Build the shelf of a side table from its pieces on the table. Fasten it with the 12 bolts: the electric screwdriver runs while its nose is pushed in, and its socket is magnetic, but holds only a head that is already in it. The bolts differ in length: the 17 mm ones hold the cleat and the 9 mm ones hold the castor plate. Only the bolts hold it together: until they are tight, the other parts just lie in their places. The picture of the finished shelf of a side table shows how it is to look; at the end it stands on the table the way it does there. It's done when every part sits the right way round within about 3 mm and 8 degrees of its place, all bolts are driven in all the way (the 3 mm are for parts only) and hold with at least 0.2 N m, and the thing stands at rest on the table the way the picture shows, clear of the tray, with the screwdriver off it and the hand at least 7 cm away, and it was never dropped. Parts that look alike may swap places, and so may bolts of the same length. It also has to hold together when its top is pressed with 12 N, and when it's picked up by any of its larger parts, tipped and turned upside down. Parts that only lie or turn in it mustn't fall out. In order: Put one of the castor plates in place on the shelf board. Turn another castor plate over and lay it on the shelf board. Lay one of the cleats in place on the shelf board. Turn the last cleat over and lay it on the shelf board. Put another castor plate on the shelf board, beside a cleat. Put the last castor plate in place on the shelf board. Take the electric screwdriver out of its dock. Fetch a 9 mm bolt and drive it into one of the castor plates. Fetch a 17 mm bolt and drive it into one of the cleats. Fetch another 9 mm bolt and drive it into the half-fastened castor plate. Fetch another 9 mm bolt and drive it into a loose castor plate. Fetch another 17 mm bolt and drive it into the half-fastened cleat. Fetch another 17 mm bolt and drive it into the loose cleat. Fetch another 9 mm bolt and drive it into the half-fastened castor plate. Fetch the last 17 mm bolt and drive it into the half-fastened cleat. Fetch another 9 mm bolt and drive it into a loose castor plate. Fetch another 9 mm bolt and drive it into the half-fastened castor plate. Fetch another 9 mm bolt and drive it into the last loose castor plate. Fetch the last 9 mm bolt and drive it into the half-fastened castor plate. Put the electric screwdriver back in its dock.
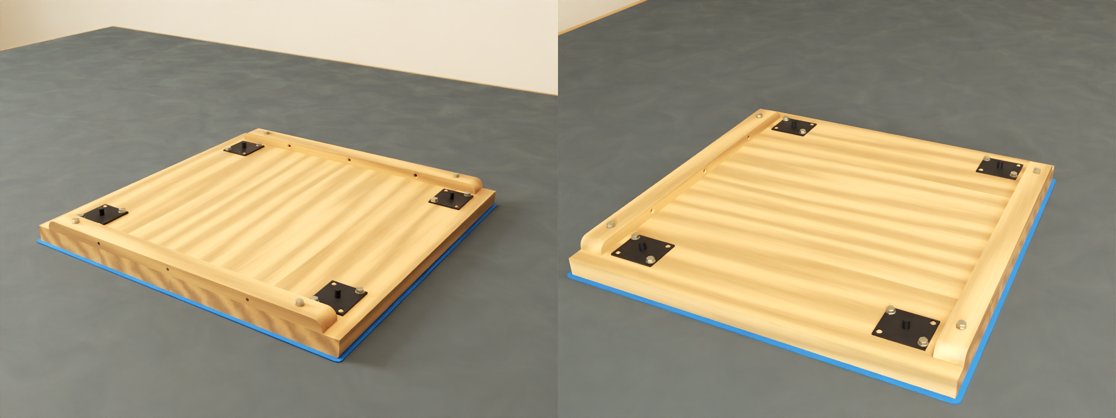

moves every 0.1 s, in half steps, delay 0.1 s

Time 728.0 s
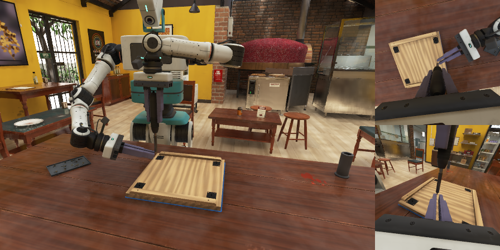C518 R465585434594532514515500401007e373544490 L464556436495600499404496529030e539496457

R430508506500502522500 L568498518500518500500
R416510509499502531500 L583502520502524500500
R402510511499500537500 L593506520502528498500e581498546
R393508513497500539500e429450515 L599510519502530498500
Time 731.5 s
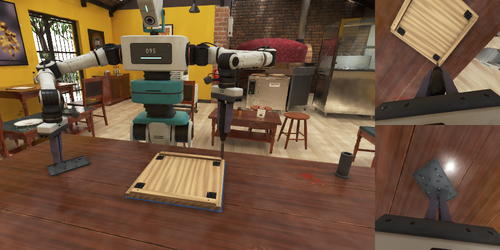C518 R367602445494600500505500400007e331515506 L532570452496600501445497584030e588498503

hold
hold
hold
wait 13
R502504500 L496500499
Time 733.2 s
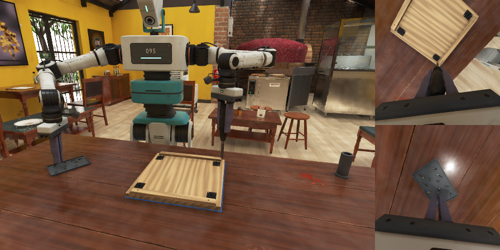C518 R367602445494600500505500400007e331515506 L532570452496600501445497584030e588498503

R506508499 L493500497
R508512501 L491504496
R511514502 L489506496
R508516501 L489506498
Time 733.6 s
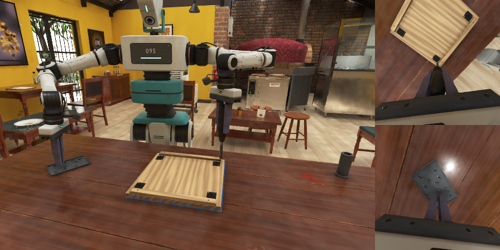C518 R368604445494600500504500400007e332516506 L531571451496600501445497584030e587498502

R504514501 L494504499
R502512502 L498504498
R500508500
R500504498 L500502500
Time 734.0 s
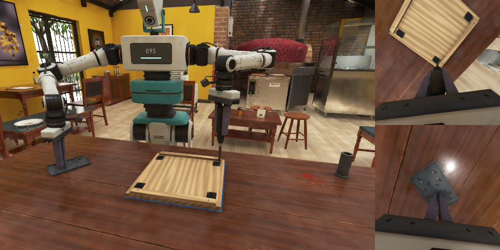C518 R369607445494600500505500400007e333517505 L529572451496600501446497584030e586499500

R498502498500500500493 L500502500
R498502498 L500502500
hold
hold
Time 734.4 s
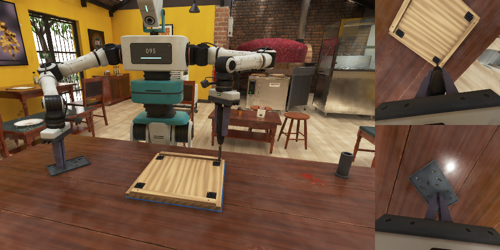C518 R369608444494600500505500400007e333518505 L529573451496600501446497584030e586499500

hold
hold
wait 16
R500496502
R500490502 L500502500
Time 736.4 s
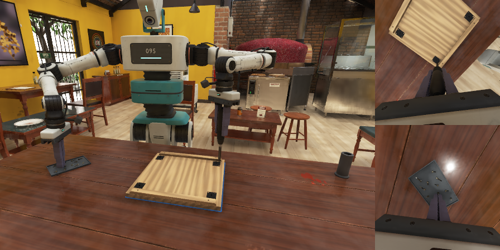C518 R369608444494600500505500400001e333518505 L529573451496600501445497584030e586499500

R504482499500500498500
R512472498501500494500
R528466497502500487500 L500500500
R548462495502498479500e499486494 L502500500
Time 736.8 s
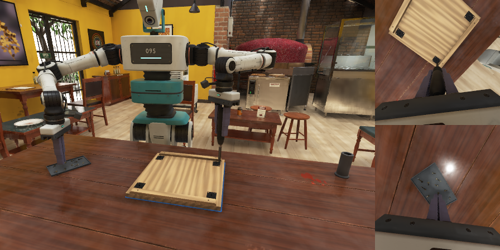C518 R371603444497600500505500400001e332516505 L529573451496600501445497584030e586499500

R568460492505498471500 L502500502
R581460489505498462500 L503500504
R592460490505496459500 L501502506
R598462491505496459500 L499502504
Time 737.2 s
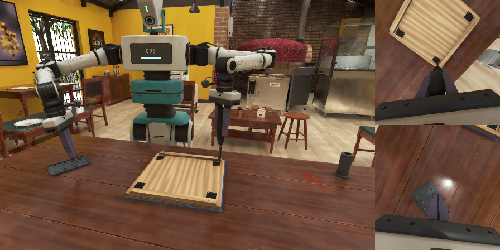C518 R387593443521598504507502400001e333515504 L530573451495600500445497584030e587499501

R604464489506498456500 L496502503
R603464486504498457500 L496502499
R599470486504498457500
R596482489504498457500 L499500496
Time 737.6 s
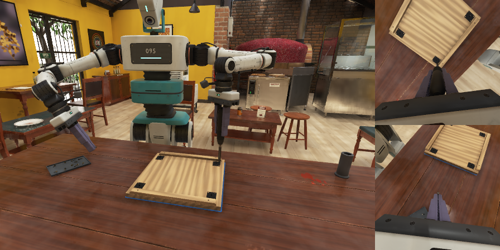C518 R409583440551586508510504401001e337518500 L529573451496600501445498584030e586499500

R596494489502498457500 L502502498
R596504489502498457500 L500504500
R596510489502500457500 L500508502
R593514487502500457500 L500512502
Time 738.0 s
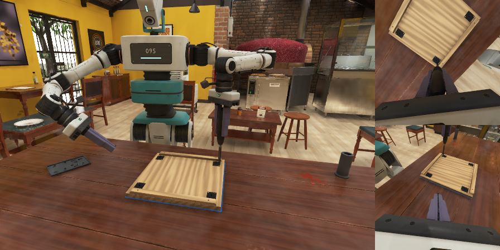C518 R430581438576563512513503401001e345528497 L529574451496600501446497584030e586500500

R593518485502500457500 L500514502
R597518485502500457500
R595516487503500463500 L500512502
R588514490503500469500
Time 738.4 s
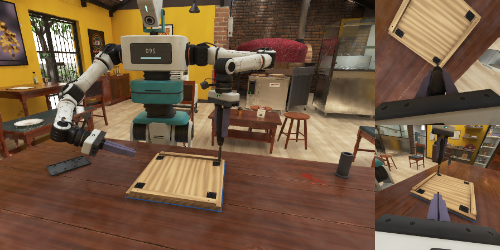C518 R450584435593534514515501401001e361541493 L529574451496600501445497584030e586500500

R572510495502500475500
R555508500501502486500
R539506501501502494500
R525502502500500498500 L500512500
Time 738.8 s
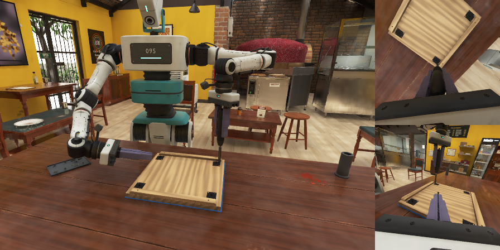C518 R464586434597519514514500401001e378546490 L529574451496600501446497584030e586500500

R514500501
hold
hold
L500512500
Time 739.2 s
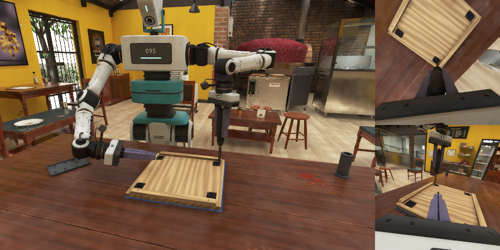C518 R467586435597518514515500401001e380547490 L529575451496600501445497584030e586500500

hold
L500512500
hold
hold
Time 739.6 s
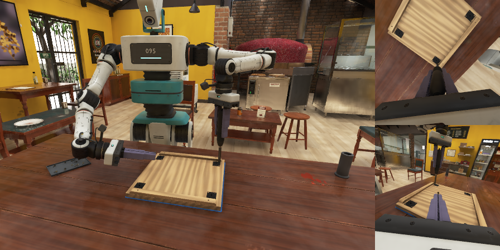C518 R467586435597518514515500401001e380547490 L529575451496600501445497584030e586500500

hold
hold
hold
L500512500
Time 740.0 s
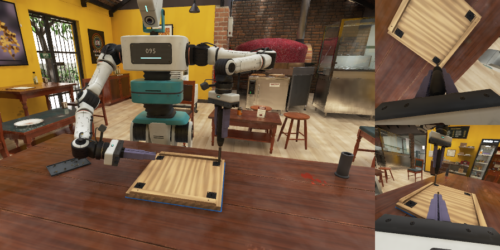C518 R467586435597518514515500401001e380547490 L529575451496600501445497584030e586500500

hold
hold
hold
hold
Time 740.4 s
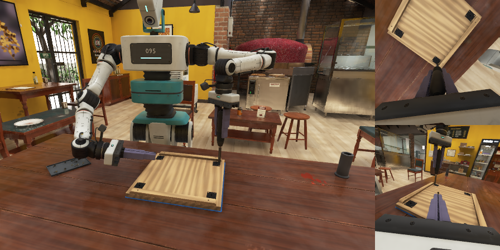C518 R466586435597518514515500401001e380547490 L529575451496600501445497584030e586500500

hold
L500510502
hold
hold
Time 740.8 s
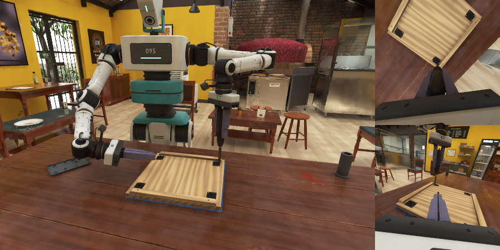C518 R466586434597518514515500401001e380547490 L529575451496600501446497584030e586500500

hold
hold
L498510500
hold
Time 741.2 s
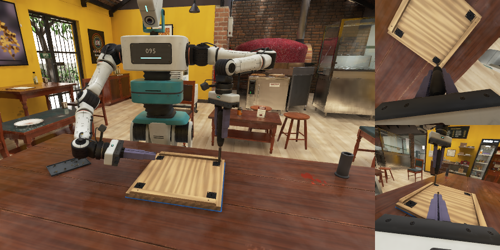C518 R466586434597518514515500401001e380547490 L529575451496600501445497584030e586500500

hold
hold
hold
hold
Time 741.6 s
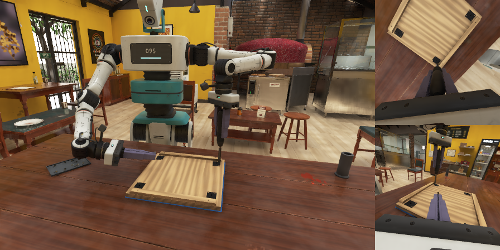C518 R467586435597518514515500401001e380547490 L529575451496600501445497584030e586500500

hold
hold
hold
hold
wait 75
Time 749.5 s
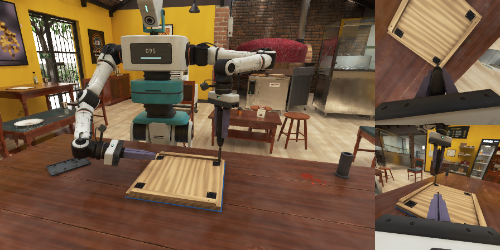C518 R467586435597518514515500401001e380547490 L529575451496600501445497584030e586500500

hold
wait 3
L500508500
L500500502
L498488500
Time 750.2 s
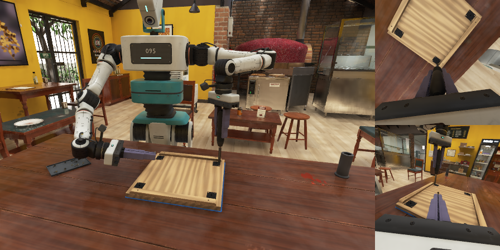C518 R467586434597518514515500401001e380547490 L529575451496600501445497584030e586500500

L494476499
L479462496e493488481
Re498496498 L460456493
L443460488
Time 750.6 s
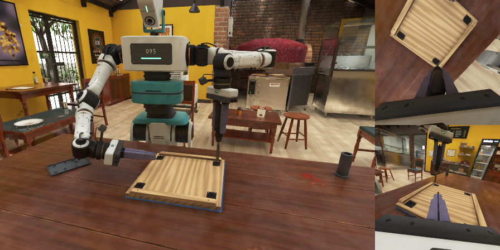C518 R467586434597518514515500401001e380547490 L526569450496600501445497584030e585499498

L426466485
R500500500 L417470480
L413468479
L411466481
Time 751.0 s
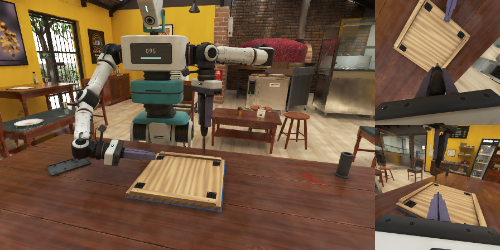C518 R467586434597518514515500401001e380547489 L509562446496600502445496584030e577498485

L410466484
L408468486
L410470488
L410470484
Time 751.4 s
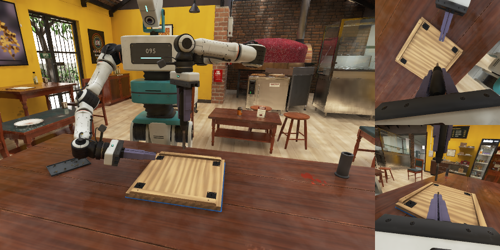C518 R467586434597518514515500401001e380546489 L489555443496600502445496584030e563496470

L409472480
L417478478
L431488480
L451498486
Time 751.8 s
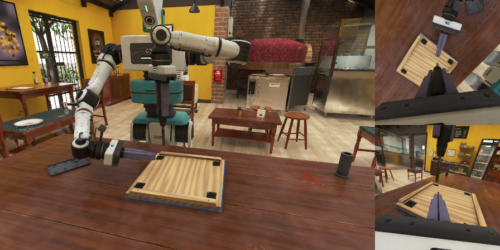C518 R466586434597518514515500401001e380546489 L470550439496600502445496584030e545493459

L468508492
L485512495
L495512497
L500508498
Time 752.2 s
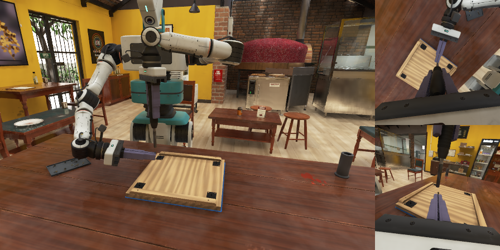C518 R466586434597518514515500401001e380547489 L464552437496600501445496584030e537494457

hold
hold
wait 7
L500502500
L500512498
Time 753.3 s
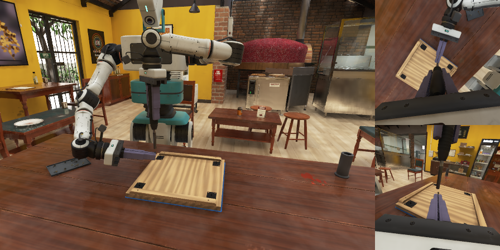C518 R467586434597518514515500401001e380547489 L464552437496600501445496584030e537494457

L500520498
L500514498
L500506500
R500498500 L498502500
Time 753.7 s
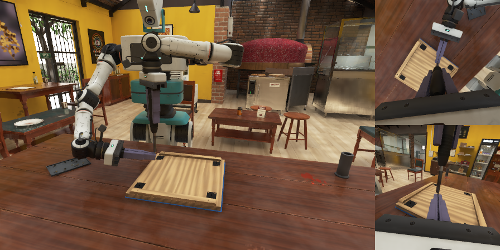C518 R467586434597518514515500401001e380547489 L464556436496600501445496584030e537496457

hold
L500502500
hold
R500496500500500498500
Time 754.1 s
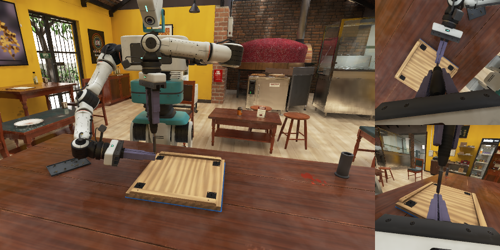C518 R466586434597519514515500401001e380546489 L464556436496600501445497584030e537496457

hold
L498500498
L497498496
L501498496
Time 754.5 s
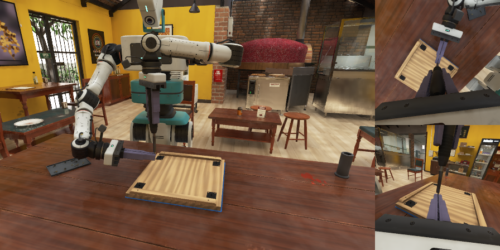C518 R466586434597519514514500401001e380547489 L464556436496600502445496584030e537496457

L506500497
L506500501
L505500503
L501500506
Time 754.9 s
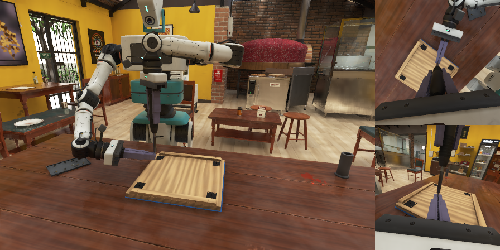C518 R467586434597518514515500401001e380546489 L464556436495600501445496584030e538496457

L497502507
L494500503
L494500501
L496500499
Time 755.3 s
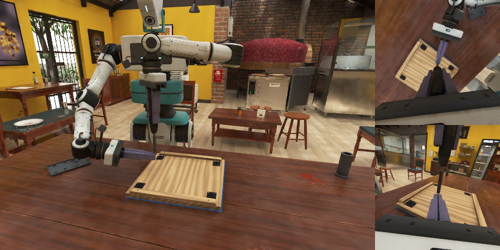C518 R466586434597518514515500401001e380547489 L464556436496600501445497584030e537496457

L499500496
R502498500 L501498496
L504500497
L504500501
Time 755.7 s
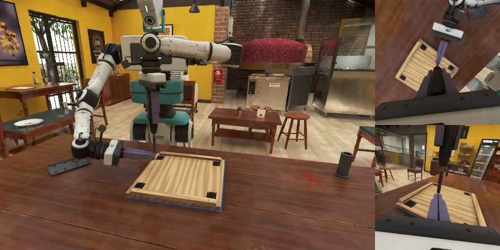C518 R466586434597518514514500401001e380546489 L464556435496600502446496584030e537496457

L503500504
hold
L498500500
hold
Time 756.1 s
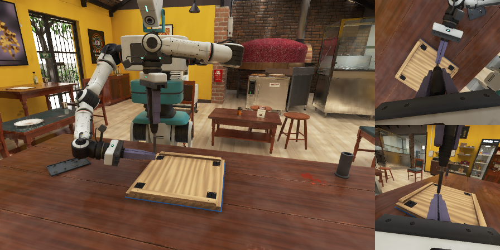C518 R467586434597518514515500401001e380547489 L464556436495600501445497584030e538496457

L498500500
hold
hold
hold
L500500500500498500500
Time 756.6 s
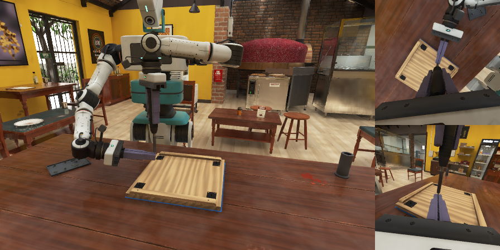C518 R466586434597518514515500401001e380547489 L464556436496600501445497584030e537496457

L500500500500474500500
L500500502500442500500
L500500502500426500500
L500498502500424500500
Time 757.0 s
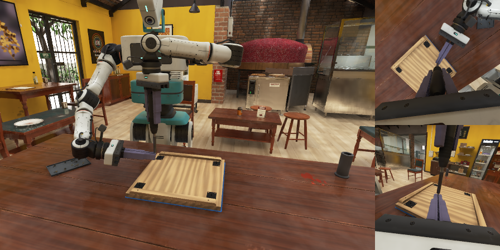C518 R467586434597518514515500401002e380547489 L463556435496600500423497564030e537496457

L500496500500424500500
L500496500500424500500
L498498500502424500500
L498498500500426500500e500494500
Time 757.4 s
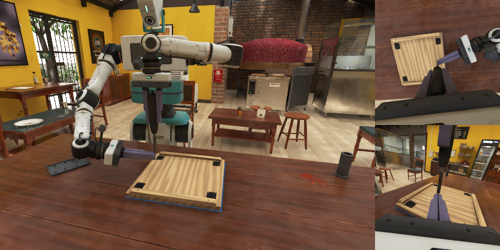C518 R467586434597518514515500401001e380547489 L463556434496600497401497511030e537496457

L498498500500462502500
L500500500500508502500
L500500500500532500500
L500498502500536500500
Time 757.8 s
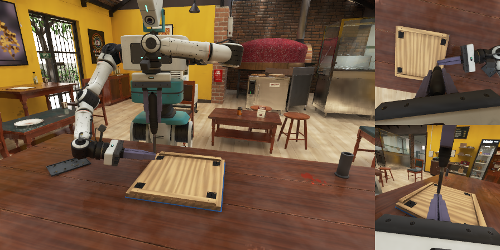C518 R466586434597518514515500401001e380546489 L463556433496600497400496494030e537496457

L498498502500536502500
L500498500502536502500
L500498500502536500500
L500498500500534500500
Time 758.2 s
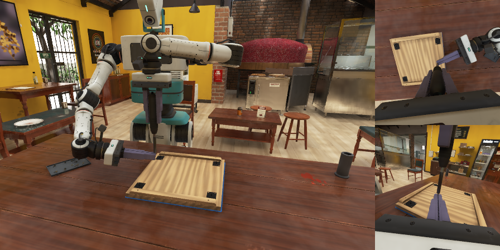C518 R466586434597518514515500401001e380546489 L463556434496600498403496522030e537496457

L500500500500520500500
L500500500500500500500
L500500502500490500500
L500498502500490500500
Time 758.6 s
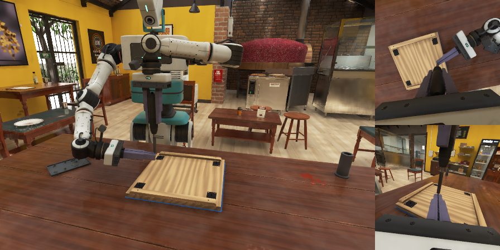C518 R466586434597518514515500401001e380546489 L463556434496600498405497532030e537496457

L500498500500492500500
hold
hold
hold
hold
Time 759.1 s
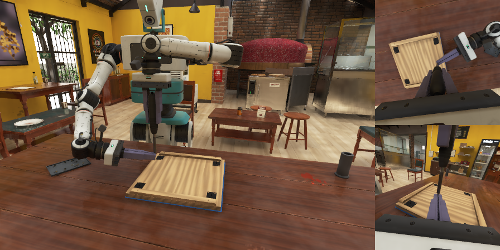C518 R466586434597518514515500401001e380546489 L463556434496600498404497527030e537496457

hold
R500500500500500500515
R500500500500500500507
hold
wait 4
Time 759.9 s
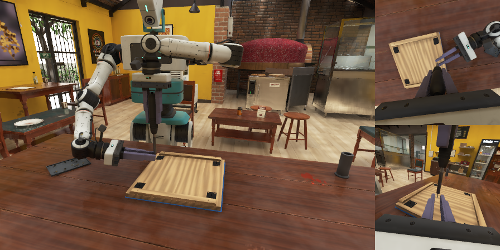C518 R467586434597518514515500401016e380546489 L463556434496600498404496527030e537496457

hold
hold
hold
R498500500 L502498500
R492500501 L506494499500502500500
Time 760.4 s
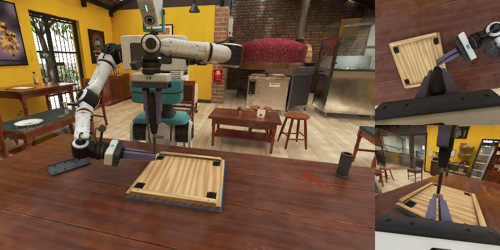C518 R467586434597518514515500401007e380546489 L463556434496600498404496527030e537496457

R484500501500500502500 L513490496
R471500499505502505500 L524490486500508500500
R458500502512504512500 L536494473500514500500
R444502506522506522500 L549496457500518500500
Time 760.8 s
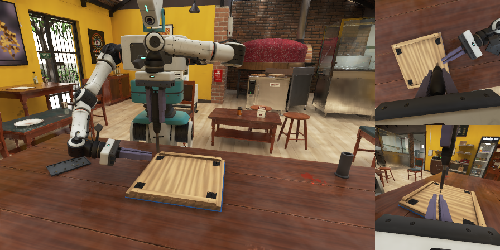C518 R462586434597521514513503401007e377546490 L467555432496600498405496532030e539496457

R432502508530510531500 L557498443500524500500
R423506512537514538500 L561502434500526500500
R418512517542516543500 L565506431500528500500
R416512519543520545500 L565508431498530500500
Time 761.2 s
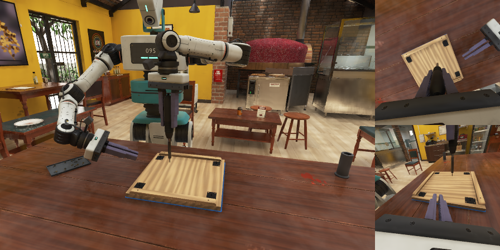C518 R447588435590542513500529404007e361541493 L480556419495600500413496548030e545496459

R416510519541526546500 L567508431498528500500
R416510519537528546500 L569508431498528498500
R416510519535530547500 L568506429498530498500
R416508521533534547500 L567506431498530498500
